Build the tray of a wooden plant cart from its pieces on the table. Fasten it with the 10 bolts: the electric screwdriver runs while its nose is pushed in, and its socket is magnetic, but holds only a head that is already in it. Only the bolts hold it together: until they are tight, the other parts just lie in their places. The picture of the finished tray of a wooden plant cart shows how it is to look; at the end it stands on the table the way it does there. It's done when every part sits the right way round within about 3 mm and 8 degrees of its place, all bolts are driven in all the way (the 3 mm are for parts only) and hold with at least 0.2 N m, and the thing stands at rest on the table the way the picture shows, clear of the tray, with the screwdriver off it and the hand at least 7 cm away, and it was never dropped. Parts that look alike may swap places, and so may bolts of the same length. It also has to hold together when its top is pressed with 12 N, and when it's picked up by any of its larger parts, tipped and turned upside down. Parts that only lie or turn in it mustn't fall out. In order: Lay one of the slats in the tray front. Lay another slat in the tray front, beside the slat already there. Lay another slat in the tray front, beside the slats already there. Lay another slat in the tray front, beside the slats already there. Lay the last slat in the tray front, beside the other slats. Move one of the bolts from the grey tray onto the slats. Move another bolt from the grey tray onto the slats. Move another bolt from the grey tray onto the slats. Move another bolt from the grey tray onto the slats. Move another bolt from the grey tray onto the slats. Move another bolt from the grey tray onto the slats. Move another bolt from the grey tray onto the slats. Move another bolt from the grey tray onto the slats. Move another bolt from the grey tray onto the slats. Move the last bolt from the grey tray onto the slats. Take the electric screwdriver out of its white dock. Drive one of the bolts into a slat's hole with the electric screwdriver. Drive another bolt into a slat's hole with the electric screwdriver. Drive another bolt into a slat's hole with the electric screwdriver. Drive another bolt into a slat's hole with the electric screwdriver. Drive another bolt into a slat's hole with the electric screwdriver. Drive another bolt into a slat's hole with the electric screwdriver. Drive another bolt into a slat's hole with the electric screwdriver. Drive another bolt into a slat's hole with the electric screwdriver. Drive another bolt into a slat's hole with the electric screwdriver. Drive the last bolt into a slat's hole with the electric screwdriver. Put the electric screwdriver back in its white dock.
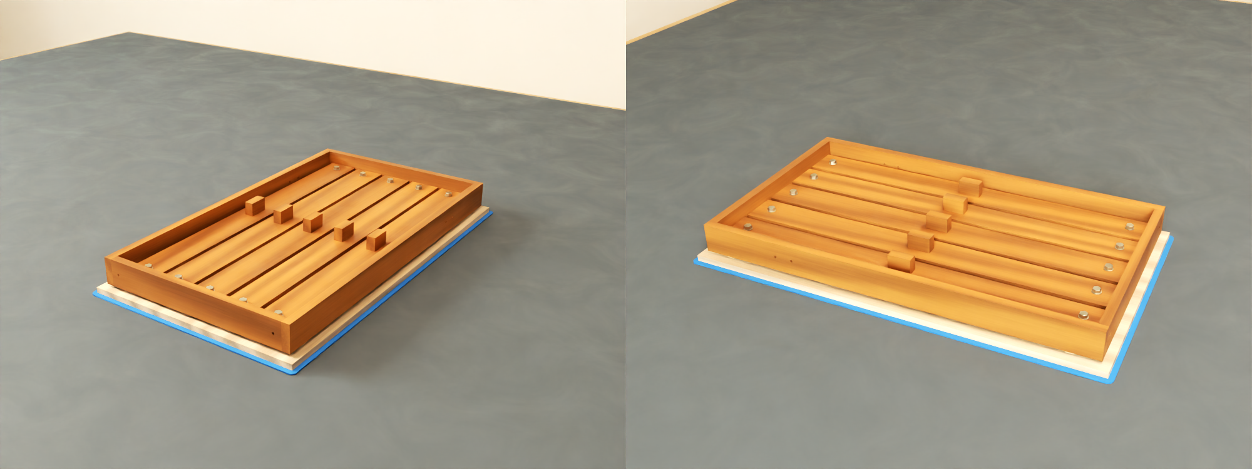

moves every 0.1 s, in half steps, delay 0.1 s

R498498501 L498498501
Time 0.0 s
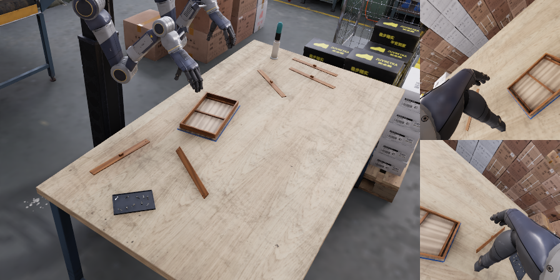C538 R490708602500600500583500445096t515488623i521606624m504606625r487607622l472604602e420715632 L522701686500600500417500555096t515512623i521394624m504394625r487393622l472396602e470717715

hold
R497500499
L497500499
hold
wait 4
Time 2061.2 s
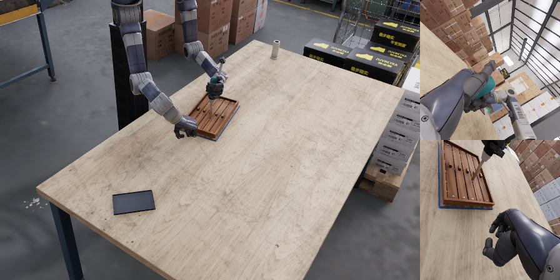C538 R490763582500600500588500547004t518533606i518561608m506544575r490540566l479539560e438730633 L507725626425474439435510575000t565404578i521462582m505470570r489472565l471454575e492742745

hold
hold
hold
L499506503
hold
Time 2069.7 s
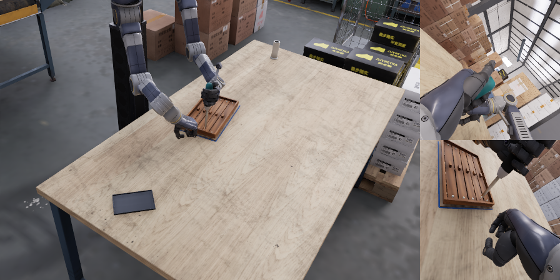C538 R490763582500600500588500547004t518533606i518561608m506544575r490540566l479539560e438731633 L501720604425473440435511576000t565404578i521462582m505470569r489472564l471454575e495735727

hold
hold
hold
hold
hold
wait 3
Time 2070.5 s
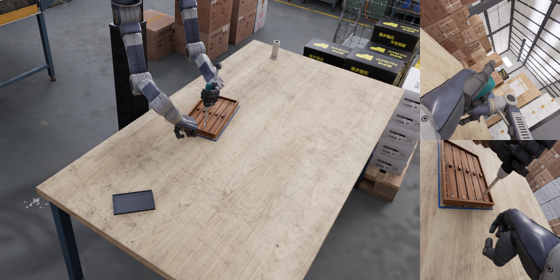C538 R490763582500600500588500547004t518533606i518561608m506544575r490540566l479539560e438731633 L501720604425473439435511575000t565404578i521462582m505470569r489472564l471454575e495734727

hold
hold
hold
hold
hold
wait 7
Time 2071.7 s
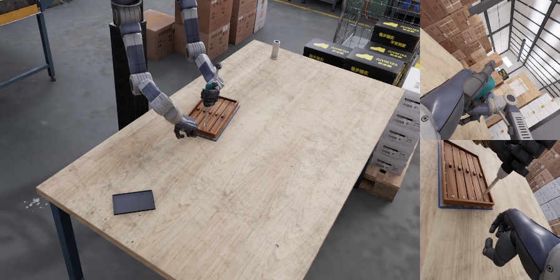C538 R490763582500600500588500547004t518533606i518561608m506544575r490540566l479539560e438731633 L501720604425473439435511575000t565404578i521462582m505470569r489472564l471454575e495734727

hold
hold
hold
hold
hold
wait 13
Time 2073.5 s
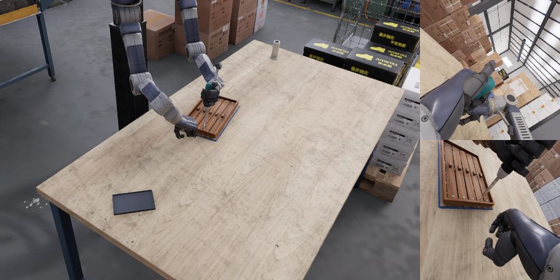C538 R490763582500600500588500547004t518533606i518561608m506544575r490540566l479539560e438731633 L501720604425473439435511575000t565404578i521462582m505470569r489472564l471454575e495734727

hold
hold
hold
hold
hold
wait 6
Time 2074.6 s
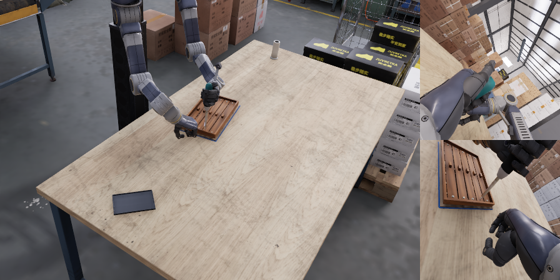C538 R490763582500600500588500547004t518533606i518561608m506544575r490540566l479539560e438731633 L501720604425473439435511575000t565404578i521462582m505470569r489472564l471454575e495734727

hold
hold
hold
hold
hold
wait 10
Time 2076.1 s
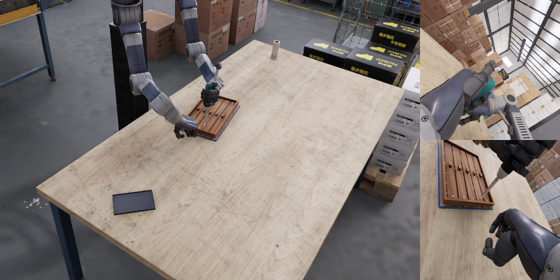C538 R490763582500600500588500547004t518533606i518561608m506544575r490540566l479539560e438731633 L501720604425473439435511575000t565404578i521462582m505470569r489472564l471454575e495734727

L501502502
L503506501
L500506500
L500504500
hold
L499500503
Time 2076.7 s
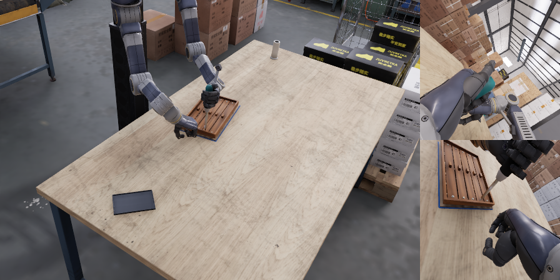C538 R490763582500600500588500547004t518533606i518561608m506544575r490540566l479539560e438731633 L502722603425473440435511575000t565404578i521462582m505470569r489472564l471454575e495734726

L498504504
L498504504
hold
hold
hold
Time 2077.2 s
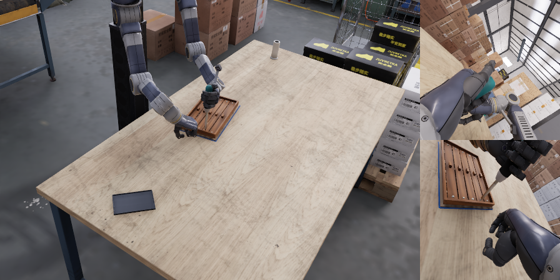C538 R490763582500600500588500547004t518533606i518561608m506544575r490540566l479539560e438730633 L501722603425473440435511575000t565404578i521462582m505470569r489472564l471454575e495734726

hold
hold
hold
hold
hold
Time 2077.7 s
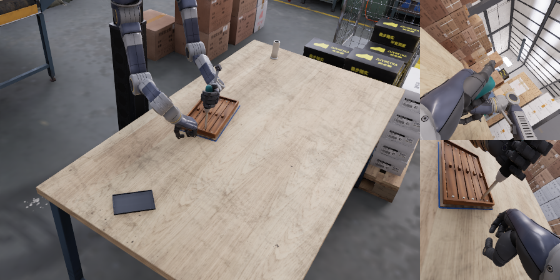C538 R490763582500600500588500547004t518533606i518561608m506544575r490540566l479539560e438730633 L501722603425473440435511575000t565404578i521462582m505470569r489472564l471454575e495734725

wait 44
L500502504
L500498504
L500494504
hold
L500492504
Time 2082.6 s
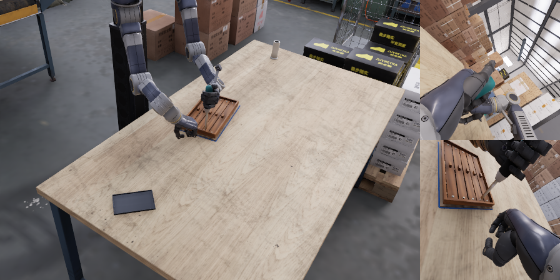C538 R490763582500600500588500547004t518533606i518561608m506544575r490540566l479539560e438731633 L502722603425473439435511575000t565404578i521462582m505470569r489472564l471454575e495734726

L499496506
L499498503
L499502503
L499502503
hold
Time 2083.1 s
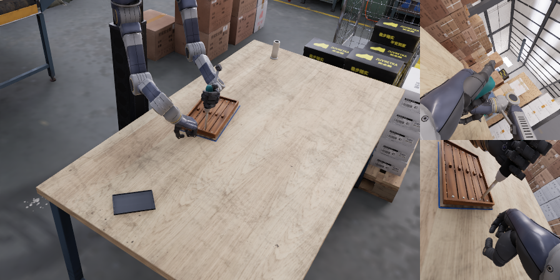C538 R490763582500600500588500547004t518533606i518561608m506544575r490540566l479539560e438731633 L502722604425473439435511575000t565404578i521462582m505470569r489472564l471454575e495734726

L499498503
hold
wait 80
L499500503
L498504501
L498506501
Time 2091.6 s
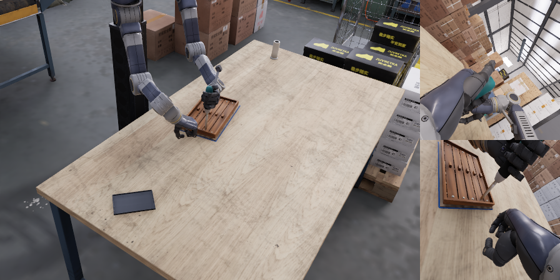C538 R490763582500600500588500547004t518533606i518561608m506544575r490540566l479539560e438731633 L502723603425473439435511575000t565404578i521462582m505470569r489472564l471454575e495734726

L498506501
L499506503
L499508503
L499510503l500501499
hold
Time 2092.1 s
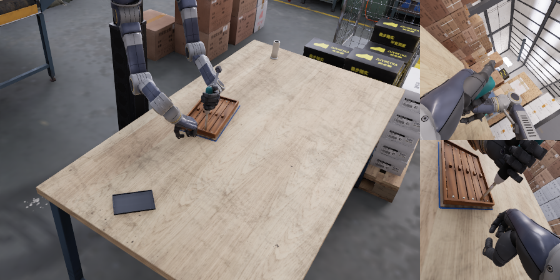C538 R490763582500600500588500547004t518533606i518561608m506544575r490540566l479539560e438730633 L502724603425473439435511575000t565404578i521462582m505470569r489472564l471454575e495734725

hold
hold
L500508504l500501498
hold
hold
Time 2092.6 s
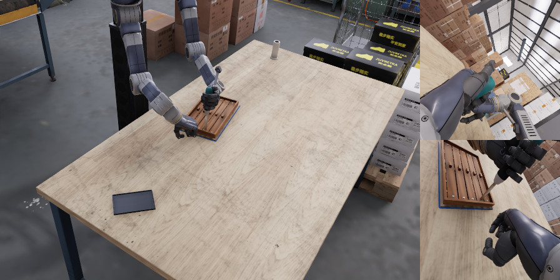C538 R490763582500600500588500547004t518533606i518561608m506544575r490540566l479539560e438730633 L502724603425473439435511575000t565404578i521462582m505470569r489472564l471455575e495734725

hold
hold
hold
hold
hold
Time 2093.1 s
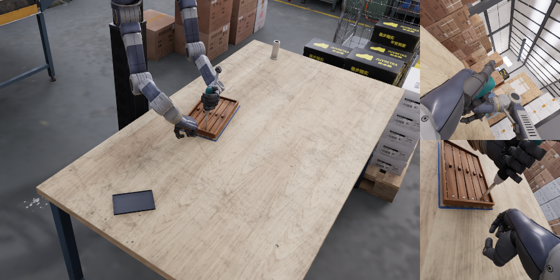C538 R490763582500600500588500547004t518533606i518561608m506544575r490540566l479539560e438730633 L502724603425473439435511575000t565404578i521462582m505470569r489472564l471455575e495734725

L500508504
hold
hold
hold
hold
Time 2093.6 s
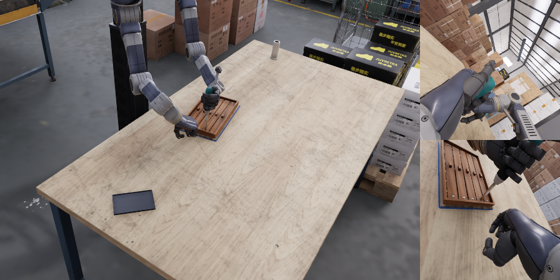C538 R490763582500600500588500547004t518533606i518561608m506544575r490540566l479539560e438730633 L502725603425473439435511575000t565404578i521462582m505470569r489472564l471455575e495734725

L500508504
hold
hold
L499508503
hold
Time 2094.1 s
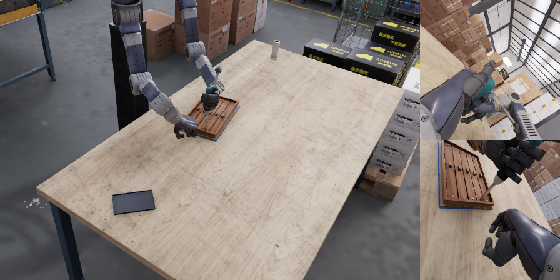C538 R490763582500600500588500547004t518533606i518561608m506544575r490540566l479539560e438730633 L502725603425473439435511575000t565404578i521462582m505470569r489472564l471455575e495734725

L500508504
hold
Lr500499496
L500508504
hold
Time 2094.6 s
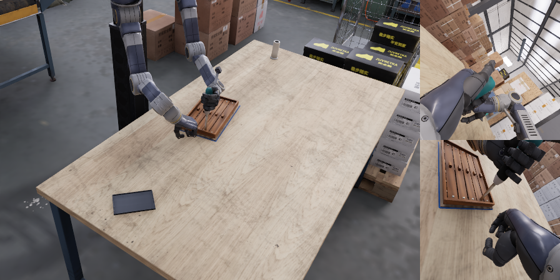C538 R490763582500600500588500547004t518533606i518561608m506544575r490540566l479539560e438730633 L502725603425473439435511575000t565404578i521462581m505470569r489472564l471455575e495734725

L500510504
hold
hold
hold
hold
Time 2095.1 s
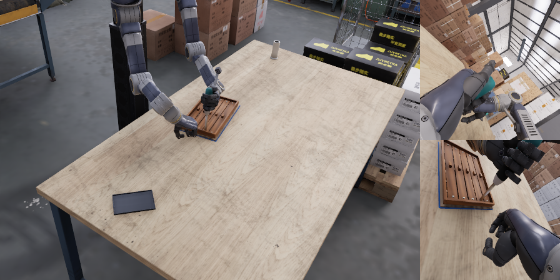C538 R490763582500600500588500547004t518533606i518561608m506544575r490540566l479539560e438730633 L502725603425473440435511575000t565404578i521462581m505470569r489473564l471455575e495733725

hold
hold
hold
hold
hold
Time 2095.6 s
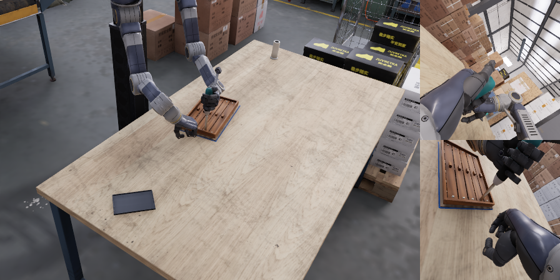C538 R490763582500600500588500547004t518533606i518561608m506544575r490540566l479539560e438730633 L502725603425473440435511575000t565404578i521462581m505470569r489473564l471455575e495733725

hold
hold
hold
hold
hold
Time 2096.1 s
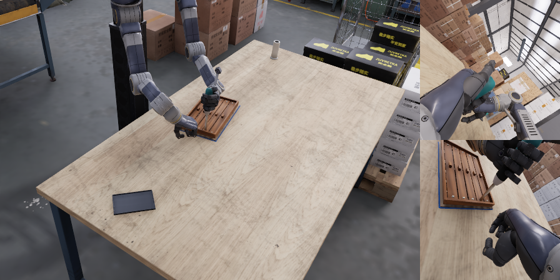C538 R490763582500600500588500547004t518533606i518561608m506544575r490540566l479539560e438730633 L502725603425473440435511575000t565404578i521462581m505470569r489473564l471455575e495733725

hold
hold
hold
hold
hold
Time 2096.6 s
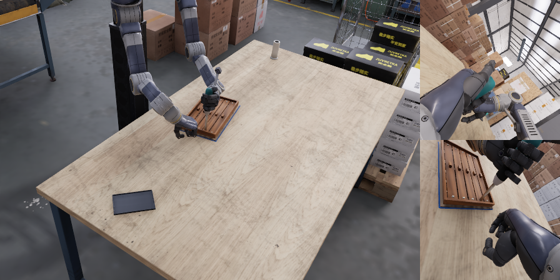C538 R490763582500600500588500547004t518533606i518561608m506544575r490540566l479539560e438730633 L502725603425473440435511575000t565404578i521463581m505470569r489473564l471455575e495733725

hold
hold
hold
L500508504
hold
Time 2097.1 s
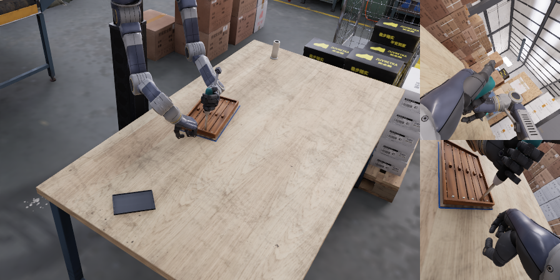C538 R490763582500600500588500547004t518533606i518561608m506544575r490540566l479539560e438730633 L502725603425473440435511575000t565404578i521463581m505470569r489473564l471455575e495733725

L500510504
hold
hold
hold
L500508504500502500500m500499494
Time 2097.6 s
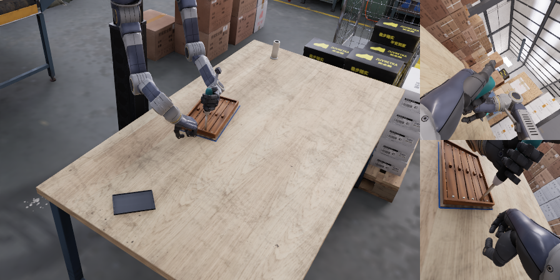C538 R490763582500600500588500547004t518533606i518561608m506544575r490540566l479539560e438730633 L502726603425473439435511575000t566404578i521462582m505470569r489472564l471455575e495733725

hold
L502510503
hold
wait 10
L500504504
L499498506
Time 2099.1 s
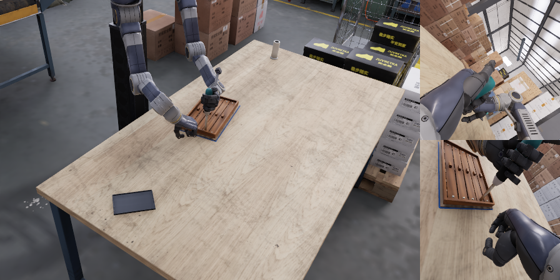C538 R490763582500600500588500547004t518533606i518561608m506544575r490540566l479539560e438730633 L502726603425473440436512576000t566404578i521463581m505470569r489473564l471455575e495733724

L480502506500500488500e503504508
L454508506499500472500
L440514507498500463500
L439516505499500461500
L444520505500500462500i500500495
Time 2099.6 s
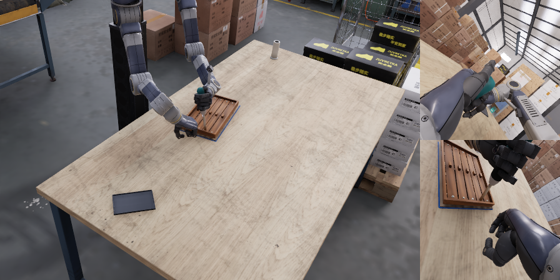C538 R490763582500600500588500547004t518533606i518561608m506544575r490540566l479539560e438731633 L492728604421489440440525576000t566404578i521463581m505471569r489473564l471455575e494735727

L449520506499500465500
L461516506499500472500
L474508504500500481500
L492492503501500494500
L508474502500500504500
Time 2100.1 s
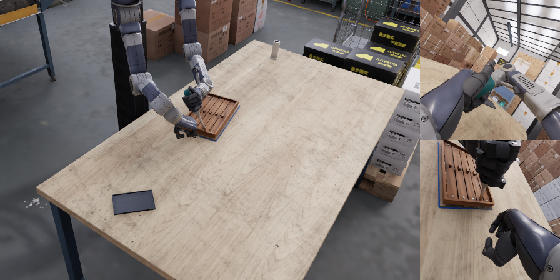C538 R490763582500600500588500547004t518533606i518561608m506544575r490540566l479539560e438731633 L481733604420508440448540575000t565404578i521463581m505471569r489473564l471455574e491737729

L517474504500500512500
L515482505501500513500
L516486506501500516500
L519484507500498519500
L520484506501498521500
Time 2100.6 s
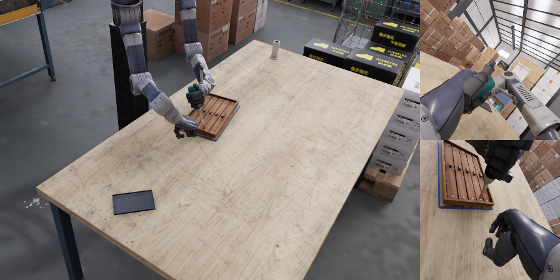C538 R490763582500600500588500547004t518533606i518561608m506544575r490540566l479539560e438731633 L485728605420498440443532575000t565404578i521463581m505471569r489473564l471455574e492737729

L520482506501500521500
L521482508501500521500
L521484508499500522500
L520484509499500522500
L517484508501500521500
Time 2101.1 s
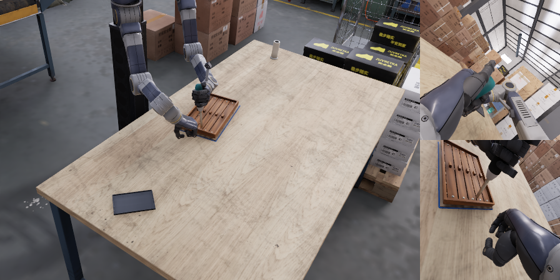C538 R490763582500600500588500547004t518533606i518561608m506544575r490540566l479539560e438731633 L492724606423481440437519575000t565404578i521463581m505471569r489473564l471455574e492737730

L514490508502500515500
L510500505501500509500
L505502504500500504500
hold
hold
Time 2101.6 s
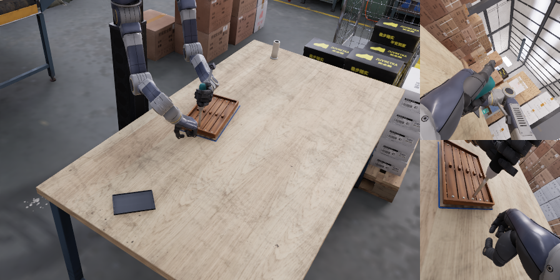C538 R490763582500600500588500547004t518533606i518561608m506544575r490540566l479539560e438731633 L495722606425473440435511575000t565404578i521463581m505471569r489473564l471455574e492737730

hold
hold
hold
hold
hold
L499496503
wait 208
L498500501
L497504499
L497506499
L498504501
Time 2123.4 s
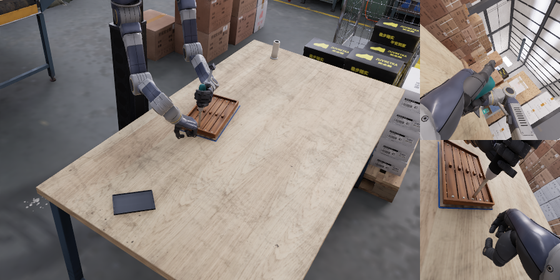C538 R490763582500600500588500547004t518533606i518561608m506544575r490540566l479539560e438731633 L494723606425473440435511575000t565404578i521463581m505471569r489473564l471455574e491737730

hold
L499498503
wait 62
L499498503
L499500503
L499502503
hold
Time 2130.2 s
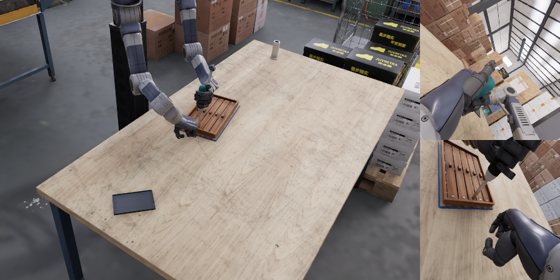C538 R490763582500600500588500547004t518533606i518561608m506544575r490540566l479539560e438731633 L495724606425473440435511575000t565404578i521463581m505471569r489473564l471455574e491737729

L497500502
L496500500
L497502499
L498502501
hold
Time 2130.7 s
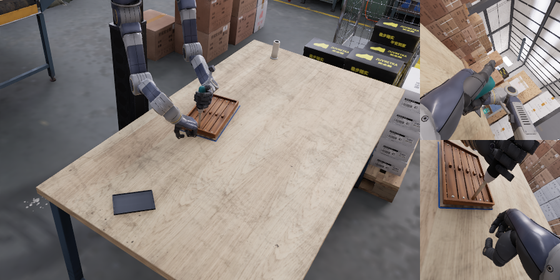C538 R490763582500600500588500547004t518533606i518561608m506544575r490540566l479539560e438731633 L494725606425474440435511576000t565404578i521463581m505471569r489473564l471455574e491737729

L499502503
hold
L499504503
hold
hold
hold
hold
L499504503
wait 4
L499504503
hold
L499506503
hold
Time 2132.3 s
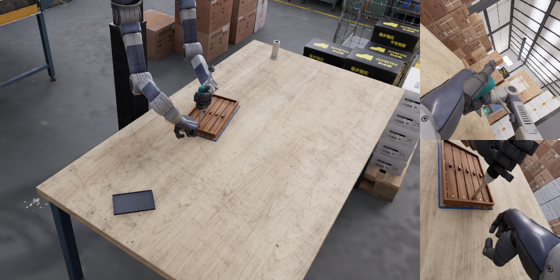C538 R490763582500600500588500547004t518533606i518561608m506544575r490540566l479539560e438730633 L494725605425474439435511576000t565404578i521463581m505471569r489473564l471455574e491737729

hold
hold
L500506504
hold
hold
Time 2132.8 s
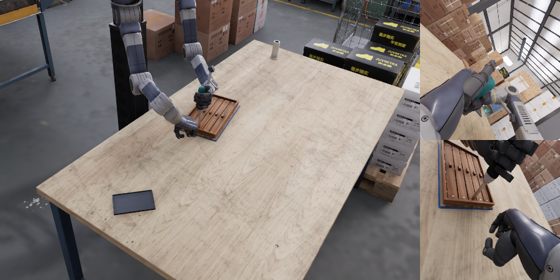C538 R490763582500600500588500547004t518533606i518561608m506544575r490540566l479539560e438730633 L494726605425474439435511575000t566404578i521462581m505470569r489473564l471455574e491737729

hold
hold
L502508503
hold
hold
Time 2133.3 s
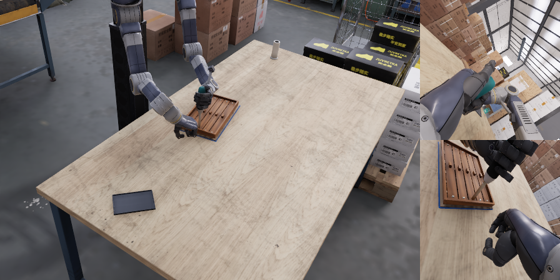C538 R490763582500600500588500547004t518533606i518561608m506544575r490540566l479539560e438730633 L494726605425474440436512576000t566404578i521463581m505471569r489473564l471455574e491736729

hold
hold
L500506504
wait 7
L500502504
L499498506500500500500
L478502507499500487500e503502505
L452508507497500473500
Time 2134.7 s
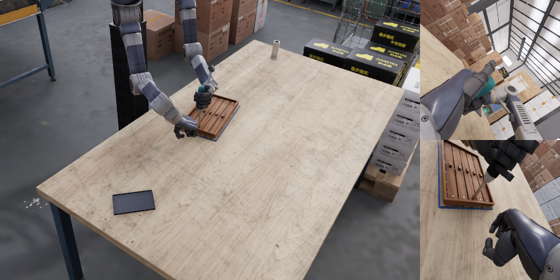C538 R490763582500600500588500547004t518533606i518561608m506544575r490540566l479539560e438730633 L493725606424475440436513576000t566404578i521463581m505471569r489473564l471455574e491737729

L442514506499500465500
L440518507500500462500
L442520506498500463500
L447522505497500466500
L463516505500500474500
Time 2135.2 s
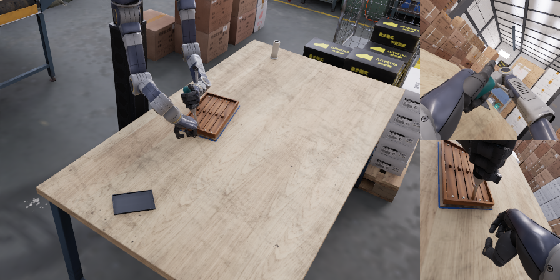C538 R490763582500600500588500547004t518533606i518561608m506544575r490540566l479539560e438730633 L478731607420500440444534575000t566404578i521463581m505471569r489473564l471455574e489738732

L476508503499500484500
L495490503500500496500i501500495
L512474504502500506500
L521470503500500512500
L521478503500500514500
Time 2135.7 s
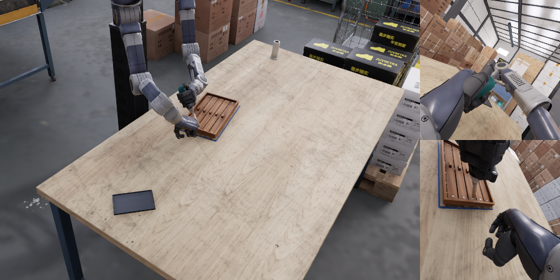C538 R490763582500600500588500547004t518533606i518561608m506544575r490540566l479539560e438730633 L476730607420505440446537575000t566404578i521463581m505471569r489473564l471455574e489739733

L525480503501500516500
L530478502499500517500
L533474503500500519500
L533476503501500521500
L533476503499500522500
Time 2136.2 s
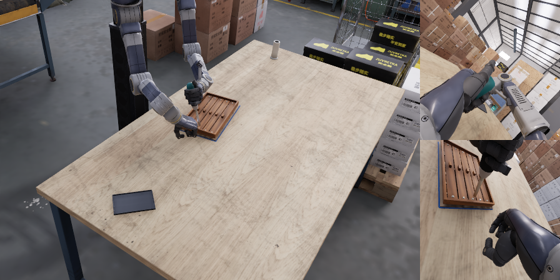C538 R490763582500600500588500547004t518533606i518561608m506544575r490540566l479539560e438730633 L483724607420491440440528576000t566404578i521463581m505471569r489473564l471455574e490738732

L533476503498500520500
L531476504500500519500
L529476505500500519500
L522480505501500516500
L515484502500500512500
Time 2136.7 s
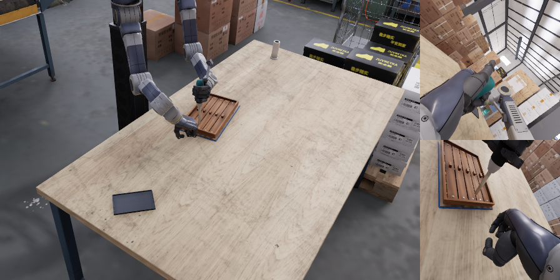C538 R490763582500600500588500547004t518533606i518561608m506544575r490540566l479539560e438730633 L492718607423475440436516575000t566404578i521463581m505471569r489473564l471455574e492737731

L508490502
hold
hold
hold
hold
hold
hold
hold
L499498503
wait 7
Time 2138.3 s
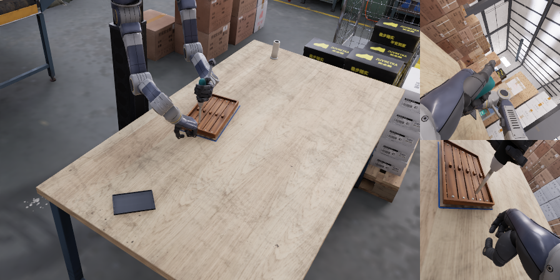C538 R490763582500600500588500547004t518533606i518561608m506544575r490540566l479539560e438730633 L494717607424473440436513575000t566404578i521463581m505471569r489473564l471455574e492737731

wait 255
R500496504 L500496504
R507494515 L504490514500498500500e507504512
R518492529 L509482530500496500500
R530488547500500500500 L518474548500496500500
R541486561 L524470560499494498500
R549488573 L531470571499494498500
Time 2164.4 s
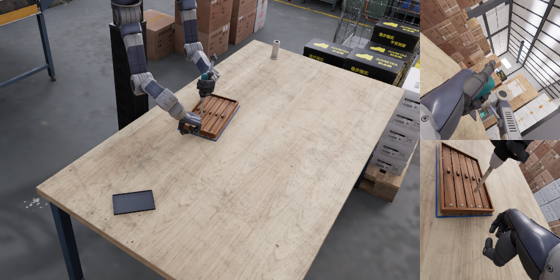C538 R495762589500600500588500547004t518533606i518561608m506544575r490540566l479539560e439732636 L497713614426472438433513574000t566404578i521463581m505471569r489473564l471455574e493739736

R556490581 L531472575500494500500
R558494584 L533476578500494500500
R556498585 L534480580500494500500
R555502583 L535484582499494498500
R555504583 L535488582499494498500
